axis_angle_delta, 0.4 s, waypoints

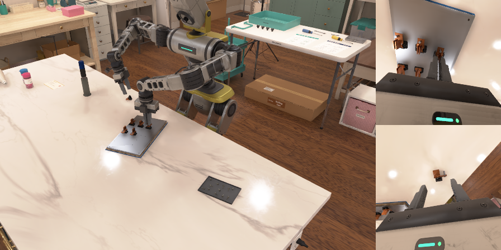R 226 -375 826, -13 23 -97, -85 -52 -1, 59. L 372 -28 817, 0 -1 -100, -37 93 -1, 6. Base. Camera 1246 1035 1683, -62 -56 -54, -67 74 0

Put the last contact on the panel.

right position: -0.2 -0.2 -0.9; rotation: -0.39 0.43 -0.81 1.3
left position: 0.0 0.0 0.0; gripper: 0.6
base: 0.0 0.0 0.0
